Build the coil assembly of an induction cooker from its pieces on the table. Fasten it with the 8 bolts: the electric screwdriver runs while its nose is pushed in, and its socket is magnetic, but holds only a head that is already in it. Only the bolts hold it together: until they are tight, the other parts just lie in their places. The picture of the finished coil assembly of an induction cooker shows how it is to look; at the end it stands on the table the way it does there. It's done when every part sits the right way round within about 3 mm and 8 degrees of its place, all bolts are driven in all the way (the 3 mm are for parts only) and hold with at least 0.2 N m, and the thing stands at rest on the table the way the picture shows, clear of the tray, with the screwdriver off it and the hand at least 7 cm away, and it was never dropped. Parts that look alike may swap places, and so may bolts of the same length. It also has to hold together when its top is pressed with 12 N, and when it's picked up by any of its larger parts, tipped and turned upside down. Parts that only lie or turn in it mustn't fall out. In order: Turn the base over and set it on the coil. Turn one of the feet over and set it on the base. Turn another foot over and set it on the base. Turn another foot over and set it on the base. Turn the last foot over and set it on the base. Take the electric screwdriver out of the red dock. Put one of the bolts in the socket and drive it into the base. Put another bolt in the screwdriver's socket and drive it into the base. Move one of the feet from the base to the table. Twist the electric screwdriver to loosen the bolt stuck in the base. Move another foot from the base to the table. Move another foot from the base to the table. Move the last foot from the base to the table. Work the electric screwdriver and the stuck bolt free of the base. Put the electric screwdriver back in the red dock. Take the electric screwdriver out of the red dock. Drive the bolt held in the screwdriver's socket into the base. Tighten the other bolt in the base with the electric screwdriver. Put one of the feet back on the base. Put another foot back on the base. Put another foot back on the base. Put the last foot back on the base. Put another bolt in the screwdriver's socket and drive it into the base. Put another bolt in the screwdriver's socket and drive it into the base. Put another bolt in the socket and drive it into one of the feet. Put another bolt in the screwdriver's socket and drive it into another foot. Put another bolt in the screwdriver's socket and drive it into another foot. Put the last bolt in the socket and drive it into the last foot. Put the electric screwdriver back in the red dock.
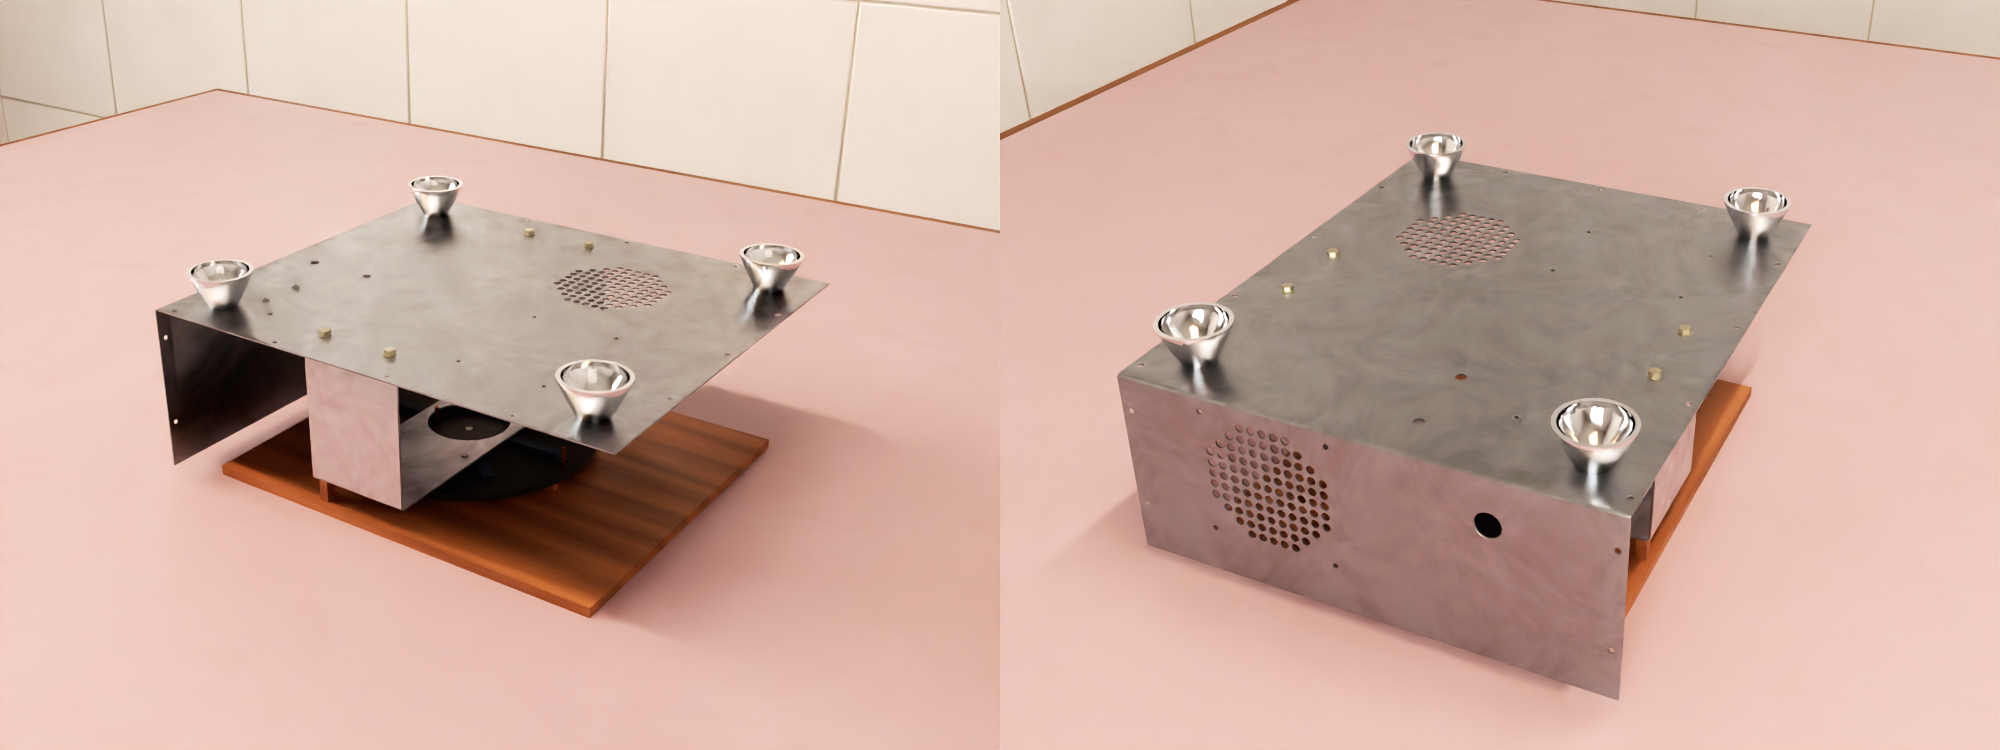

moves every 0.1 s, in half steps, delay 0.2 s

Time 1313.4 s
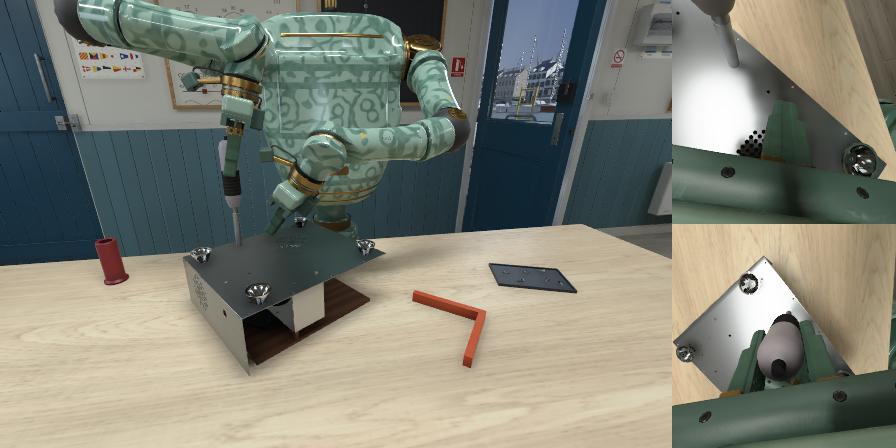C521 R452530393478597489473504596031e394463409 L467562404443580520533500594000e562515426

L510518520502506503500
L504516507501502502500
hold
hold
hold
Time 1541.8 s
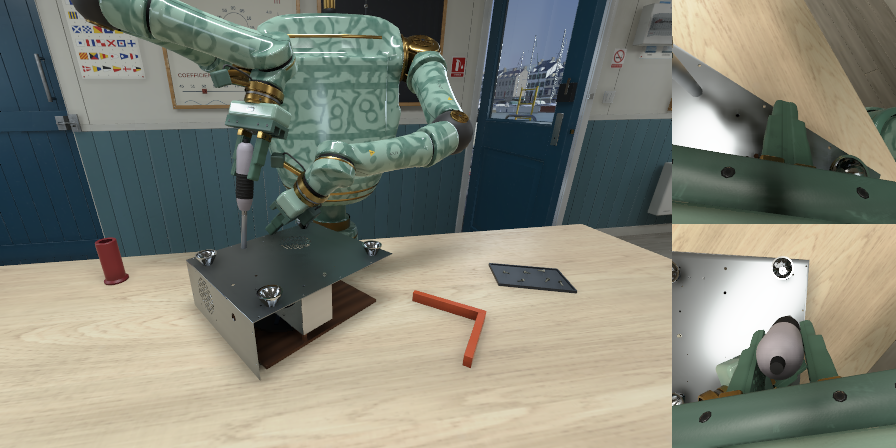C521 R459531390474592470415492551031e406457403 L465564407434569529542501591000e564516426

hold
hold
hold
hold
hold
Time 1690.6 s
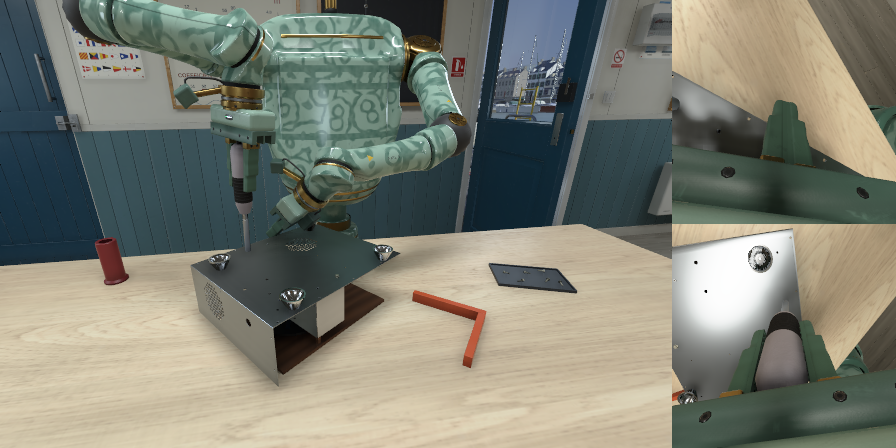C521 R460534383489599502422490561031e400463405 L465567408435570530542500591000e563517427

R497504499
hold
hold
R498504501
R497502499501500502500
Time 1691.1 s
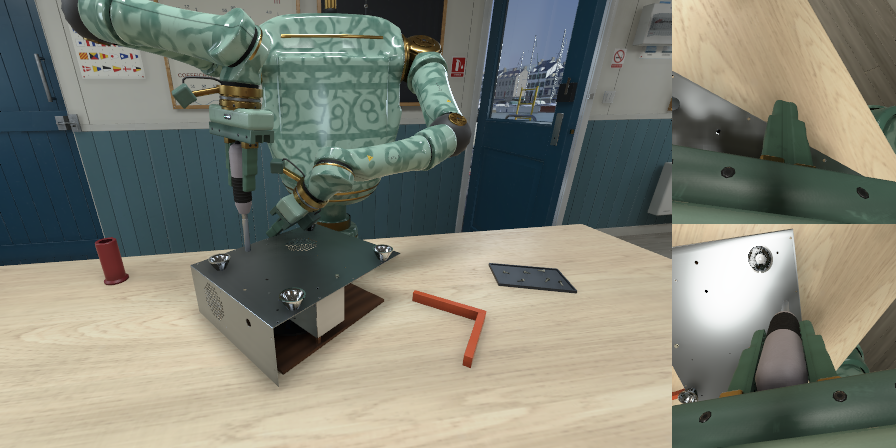C521 R460534383489599502421490561031e400463405 L465567408435570530542500591000e563517427

hold
R499502498
hold
hold
hold
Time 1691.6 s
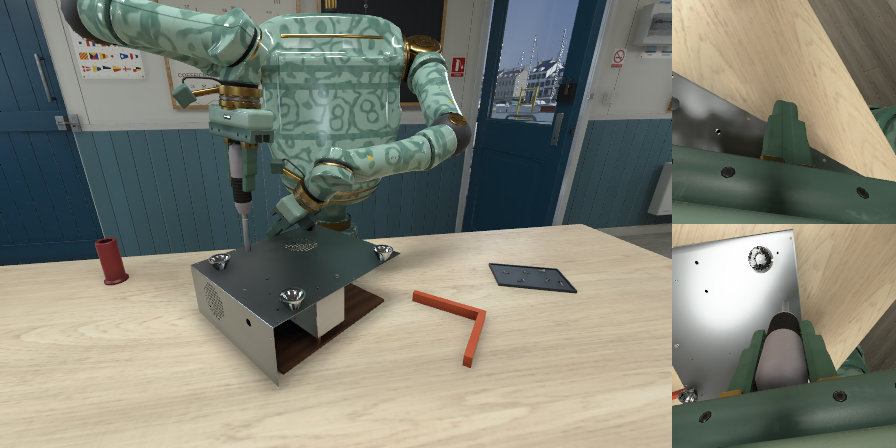C521 R460534383489599502421490561031e400463405 L465567408435570530542500591000e563517427

hold
L510504494
L509500492
L509494492
L512490493
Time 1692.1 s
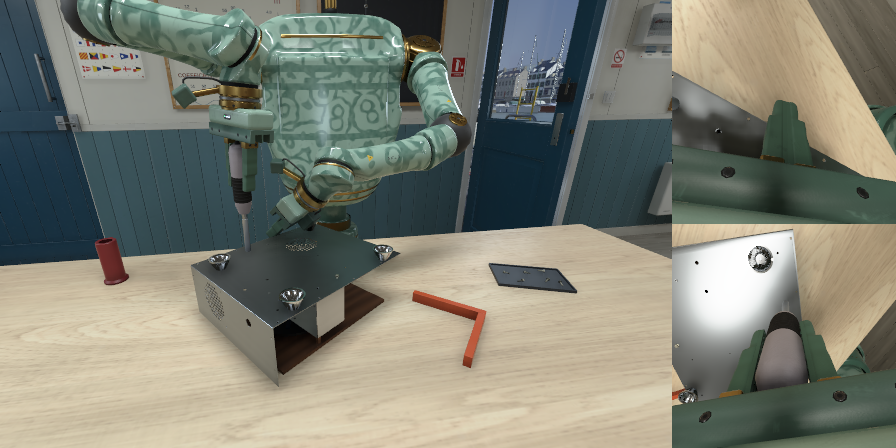C521 R460534383490599502421491561030e399463405 L465567408436570530542500591000e563517427

L510486494
L507486496
R498504501 L505486497
L502486496
L501488497
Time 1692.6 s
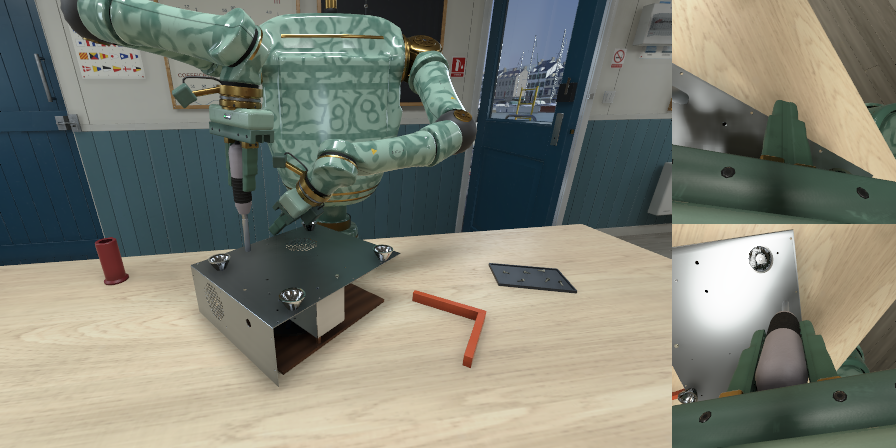C521 R460534383489599502421490561030e400463405 L467563407436571529542500591000e565515426

L500490500
R498504501
R498504501
hold
hold
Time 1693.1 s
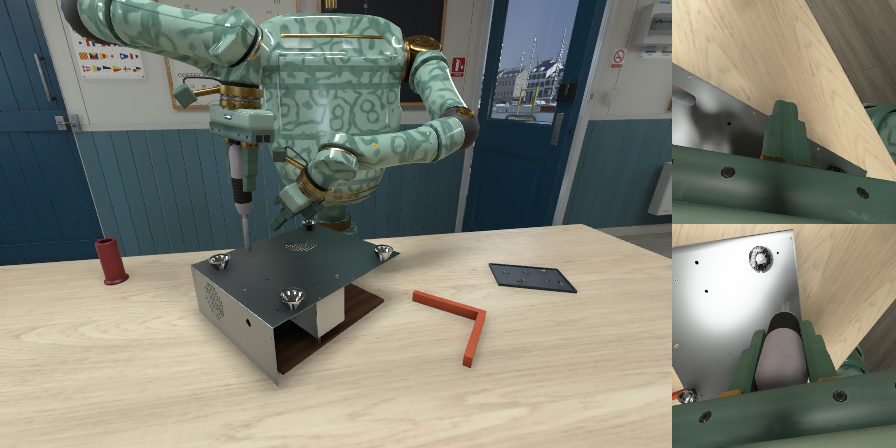C521 R460534383490599502421491561031e399463405 L467561406436571529542500591000e565514425

hold
hold
hold
hold
hold
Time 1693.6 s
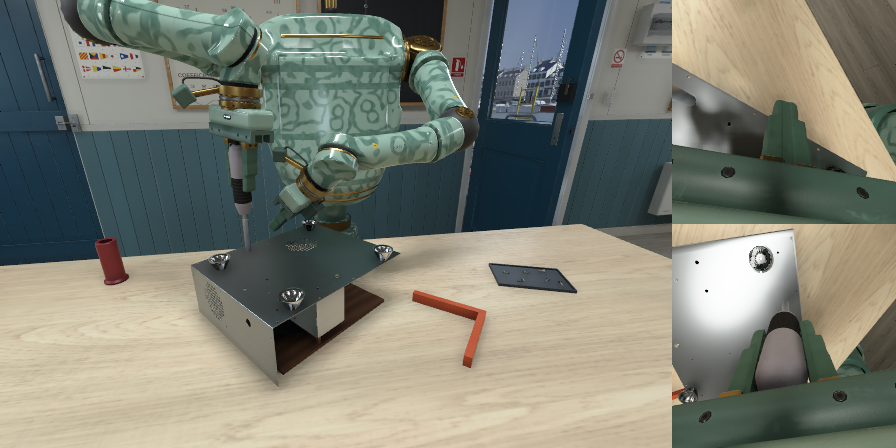C521 R460534383490599502421491561031e399463405 L467561406436571529542500591000e565514425

hold
hold
hold
hold
hold
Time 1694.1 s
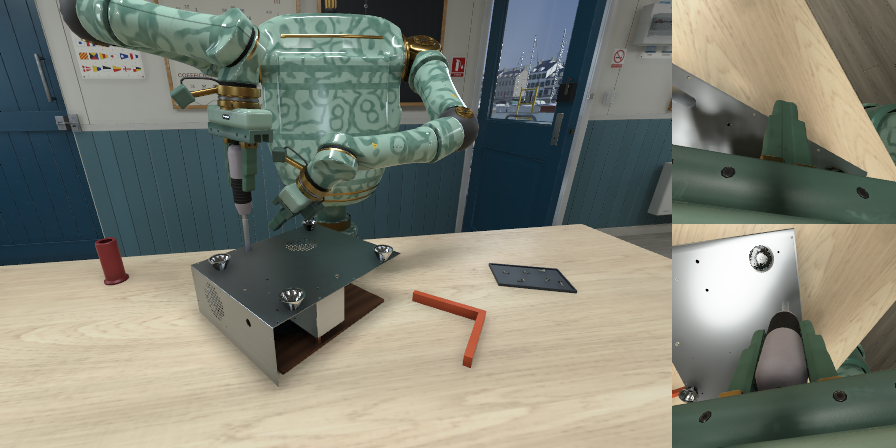C521 R460534383491600502421492561031e399463406 L467561407436571529542500591000e565514425

hold
hold
hold
hold
hold
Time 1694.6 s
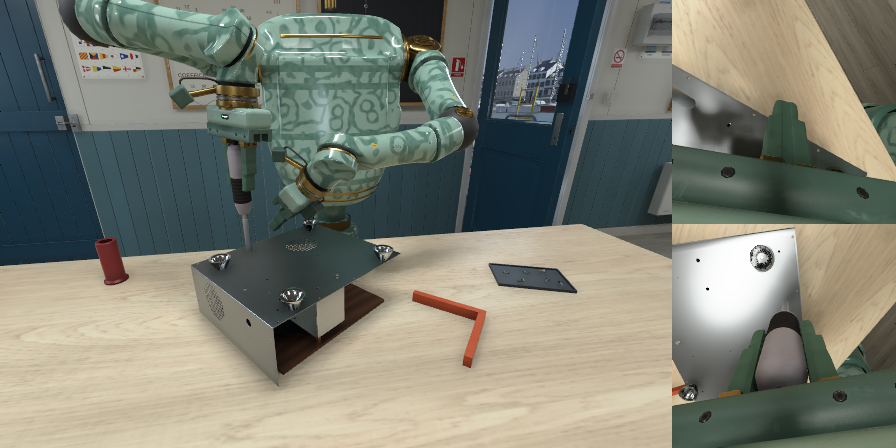C521 R460534383492600502421492560031e398463406 L467561407436571529542500591000e565514425

hold
hold
hold
hold
hold
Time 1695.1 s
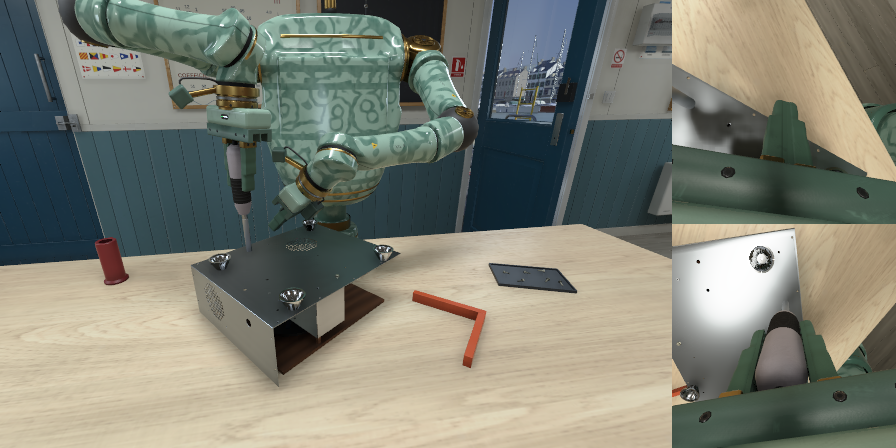C521 R460534383492600501421493560031e398463406 L467561407436571529542500591000e565514425

hold
hold
hold
hold
hold
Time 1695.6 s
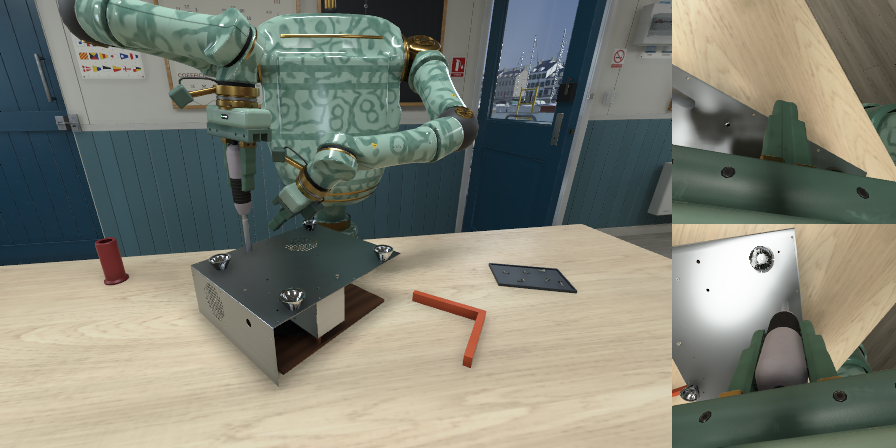C521 R460534383492600501421493561031e398463406 L467561407436571529542500591000e565514425

hold
hold
hold
hold
hold
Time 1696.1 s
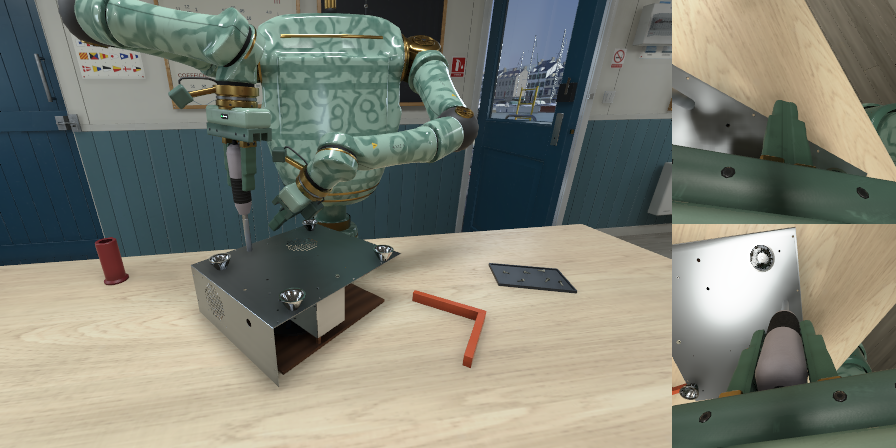C521 R460534383493600501421493561031e398463406 L467561407436571529542500591000e565514425

hold
hold
hold
hold
hold
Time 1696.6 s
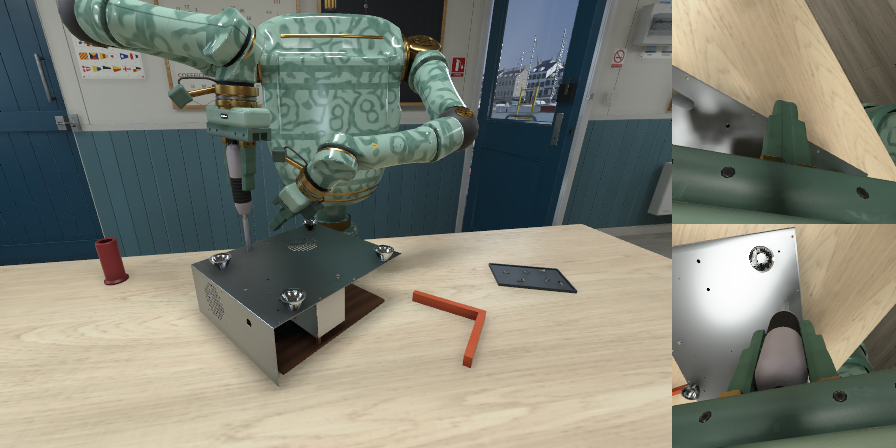C521 R460534383493600501421494561031e398463406 L467561407436571529542500591000e565514425

hold
hold
hold
hold
hold
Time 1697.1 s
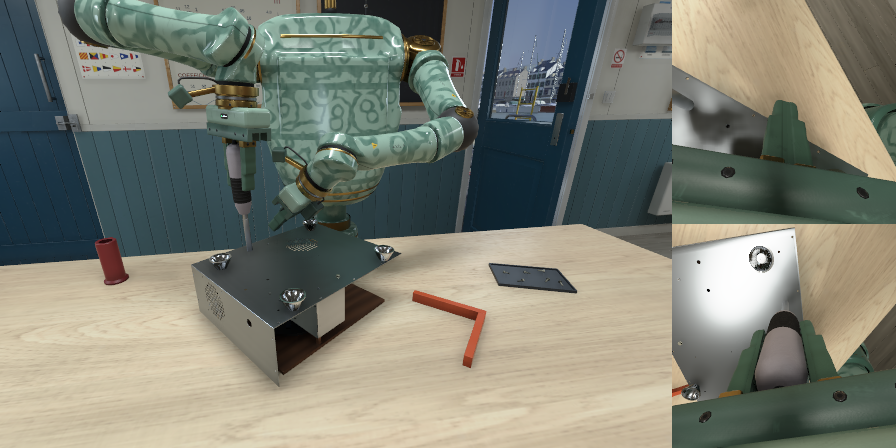C521 R460534383493600501421494562031e397463406 L467561407436571529542500591000e565514425

hold
hold
hold
hold
hold
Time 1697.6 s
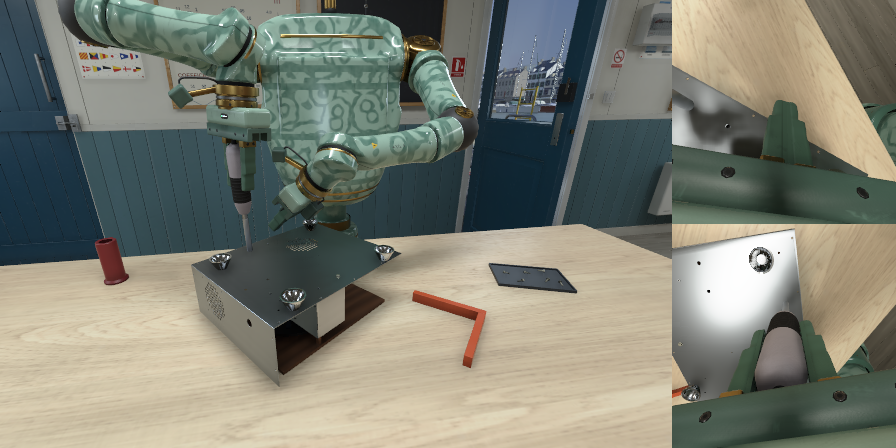C521 R460534383492600501421494562031e398463406 L467561407436571529542500591000e565514425

hold
hold
hold
hold
hold
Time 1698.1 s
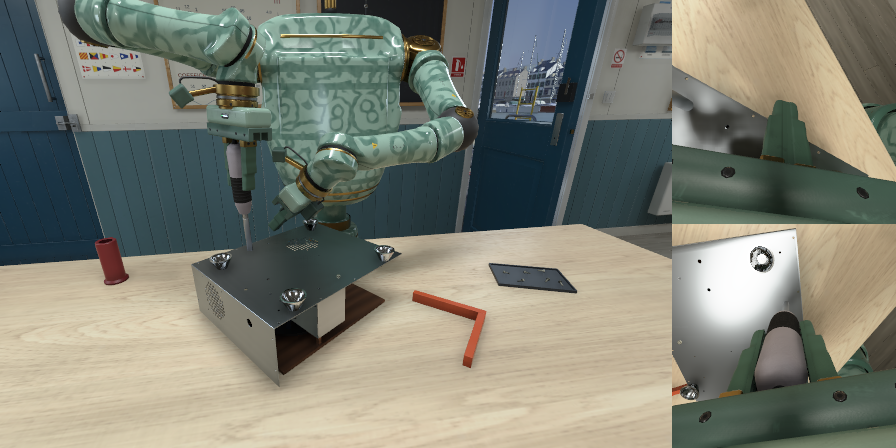C521 R460534383493600500421494561031e398463406 L467561407436571529542500591000e565514425

hold
hold
hold
hold
hold
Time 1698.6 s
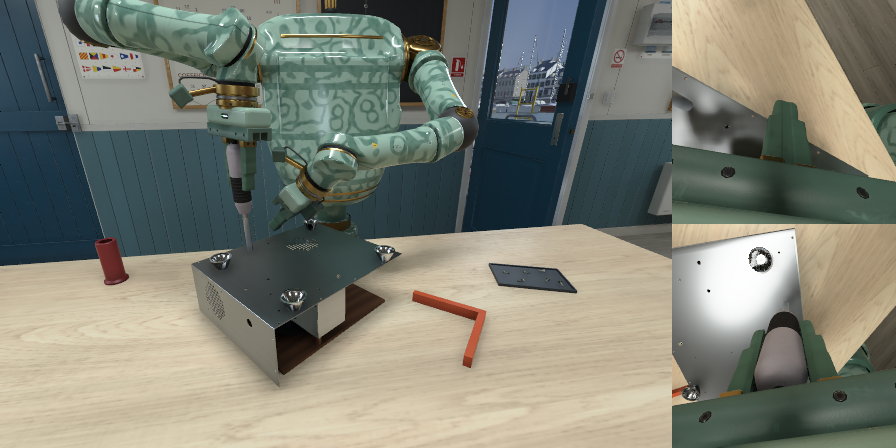C521 R460534383493600500421494561031e398463406 L467561407436571529542500591000e565514425

hold
hold
hold
hold
hold
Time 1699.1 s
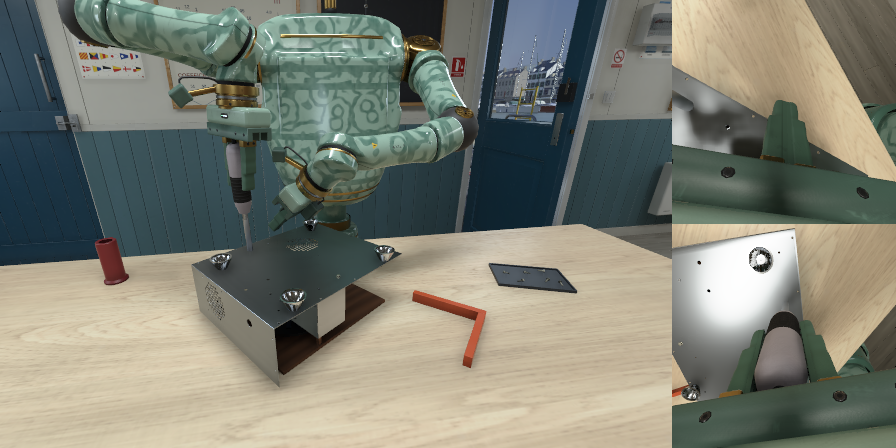C521 R460534383493600501421494561031e398463406 L467561407436571529542500591000e565514425

hold
hold
hold
hold
hold
